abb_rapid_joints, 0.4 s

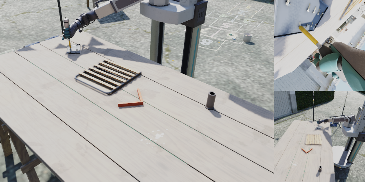R joints 47 65 114 91 -49 152, 637 -406 110, 84 -52 -13, 48 84 -27, 0, tips 36 65 102, 19 31 73, 6 29 74, -9 26 69, -21 27 70. Torso joints 691. Base. Camera 1573 1208 853, -61 -56 -56, -68 73 1
MoveAbsJ [46.9,64.9,114.1,90.9,-49.0,151.7], vmax, fine, tool0;
g_MoveTo 0.0;
Set_thumb [36.4,65.3,101.8];
Set_index [19.1,31.4,73.5];
Set_middle [5.5,28.8,74.1];
Set_ring [-8.6,25.6,69.5];
Set_little [-21.0,26.9,69.9];
Set_torso [691.0];
Set_base [0.0,0.0,0.0];

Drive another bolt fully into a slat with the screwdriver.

MoveAbsJ [49.9,66.7,158.7,82.2,-67.4,152.5], vmax, fine, tool0;
Set_thumb [34.3,69.9,99.0];
Set_index [19.4,31.4,61.5];
Set_middle [5.7,29.1,72.4];
Set_ring [-9.0,28.7,53.5];
Set_little [-16.9,27.9,50.9];
